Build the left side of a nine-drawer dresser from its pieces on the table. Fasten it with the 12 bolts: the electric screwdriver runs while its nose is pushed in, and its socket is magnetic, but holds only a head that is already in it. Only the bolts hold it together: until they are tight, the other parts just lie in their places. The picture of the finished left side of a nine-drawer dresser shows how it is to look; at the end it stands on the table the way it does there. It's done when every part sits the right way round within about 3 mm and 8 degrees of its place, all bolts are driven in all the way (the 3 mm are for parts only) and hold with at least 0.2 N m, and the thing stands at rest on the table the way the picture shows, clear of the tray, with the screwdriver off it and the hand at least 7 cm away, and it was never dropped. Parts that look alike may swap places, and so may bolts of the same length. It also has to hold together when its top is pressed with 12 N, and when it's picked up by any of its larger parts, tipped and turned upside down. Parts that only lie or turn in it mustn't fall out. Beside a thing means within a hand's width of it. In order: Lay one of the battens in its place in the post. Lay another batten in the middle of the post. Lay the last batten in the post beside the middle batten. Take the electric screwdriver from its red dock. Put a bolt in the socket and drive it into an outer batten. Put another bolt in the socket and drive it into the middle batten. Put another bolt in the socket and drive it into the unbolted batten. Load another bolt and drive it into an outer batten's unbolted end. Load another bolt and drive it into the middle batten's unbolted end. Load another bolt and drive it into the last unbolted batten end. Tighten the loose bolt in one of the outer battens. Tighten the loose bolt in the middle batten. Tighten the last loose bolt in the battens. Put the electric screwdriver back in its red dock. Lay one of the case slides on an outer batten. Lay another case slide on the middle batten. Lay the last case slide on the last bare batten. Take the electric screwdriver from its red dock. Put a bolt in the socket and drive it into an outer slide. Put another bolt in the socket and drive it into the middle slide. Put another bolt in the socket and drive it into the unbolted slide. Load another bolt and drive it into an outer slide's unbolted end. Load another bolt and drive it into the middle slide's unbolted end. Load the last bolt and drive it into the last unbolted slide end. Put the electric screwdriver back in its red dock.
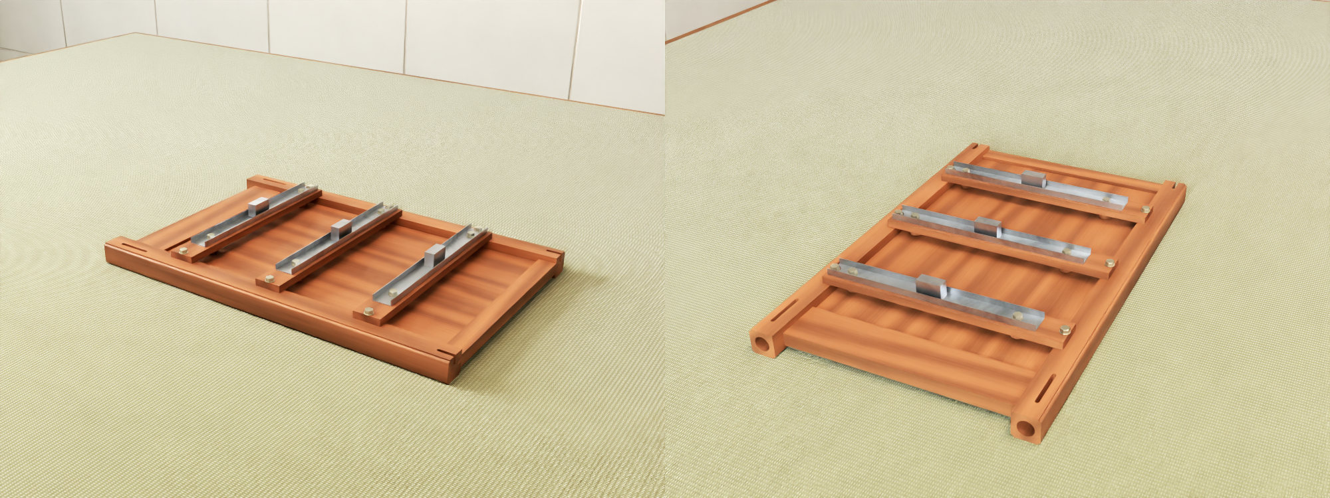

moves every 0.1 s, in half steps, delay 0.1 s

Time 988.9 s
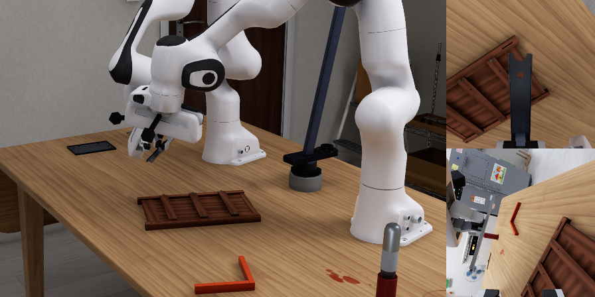C518 R451650720523535409450584520034e490534807 L465640685489598517403485521007e577536680

R413512562506482543500 L500454515502446488500
R416510565506480543500 L500454513503444489500
R421512568508480544500 L501456511503444490500
R422512573508478544500 L501462511503444490500
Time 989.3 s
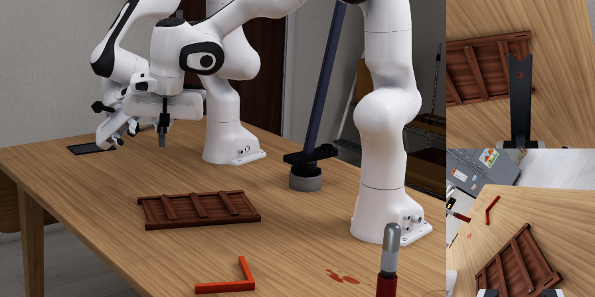C518 R432652734523546414423562513034e486534808 L465630688490598516402494479007e581535678

R425514576506476542500 L500470513503444490500
R428514579506476542500e481506494 L500476513503444490500
R432512580507476540500 L500484515503446490500
R436510583507474540500 L500492513501446490500
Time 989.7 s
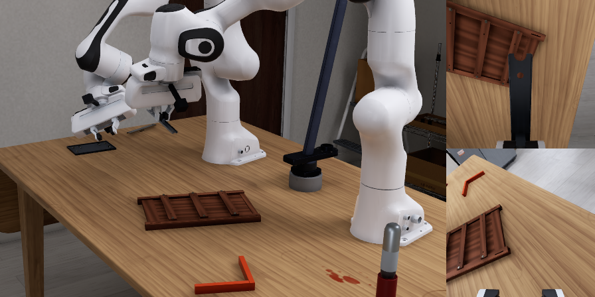C518 R416655750521557420406534500034e481536808 L466624690491599513420501440007e583534678

R438512588507472540500 L500498513501444490500
R443510592508470538500 L500500513502444492500
R453508594510470536500 L500500513502446492500
R461508597508470536500 L502498513500446492500
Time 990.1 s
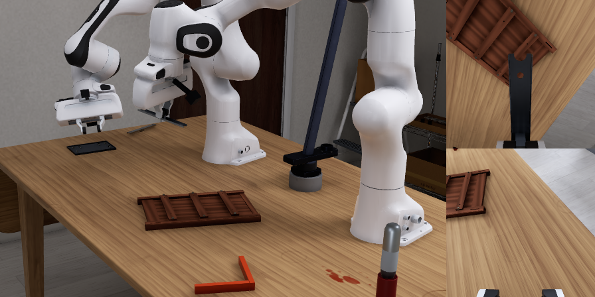C518 R404657769519566428402506479034e477537809 L466624693493599511452507413007e582534679

R463510597508468536500 L500500513500444492500
R464508598509466534500 L500500513502444492500
R471504598509466534500 L500500513502444494500
R476504601509466532500 L500498513500444494500
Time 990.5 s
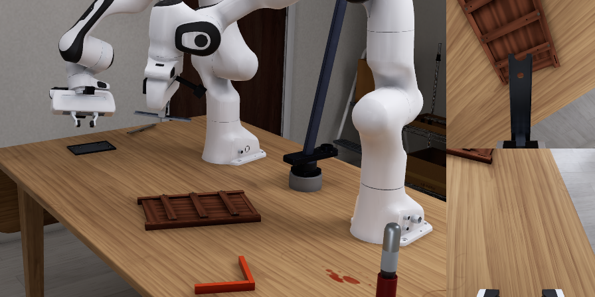C518 R396659791517575436413482455034e473538811 L466624696494599509493509401007e582535680

R482504603510466530500 L500498513500444494500
R487502607510464530500 L501502511500444494500
R493498607510462530500 L500508513500444494500
R498498606510462528500 L500518513500444494500e492504519
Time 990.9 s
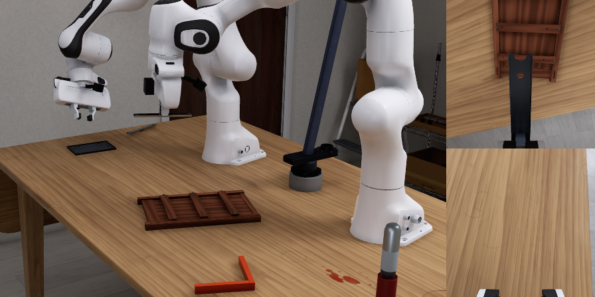C518 R392659813515583446435467432034e472538815 L466624698495600507536508407007e581535681

R501498607511462526500 L502530513499444496500
R506500606512460524500 L502542513499444496500
R510502605512460524500 L502558513499444496500
R515506603512458522500 L502568513499444496500
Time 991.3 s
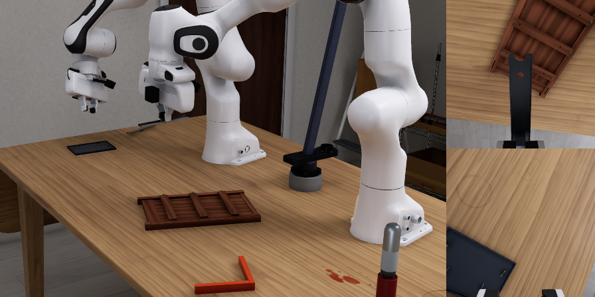C518 R393659836512589456466462414034e472538820 L466631701497600505572505430007e578537686

R520508602512458522500 L500574513499444498500
R524510601513458520500e495502511 L501580511499446498500
R528510602513458519500 L500588513499446498500
R533514600514458517500 L500592513499446498500
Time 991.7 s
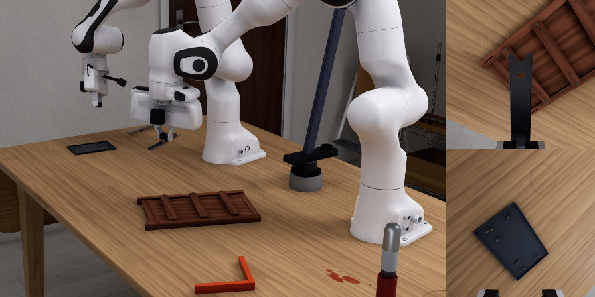C518 R398661859509594468501467405034e471538823 L466648704498600502594502466007e571542694

R540516596514456517500 L498594512499446498500
R547518593514456515500 L497594510498450499500e461546553
R552520593515456513500 L500590508498458499500
R557522588514456510500 L502578509498470499500
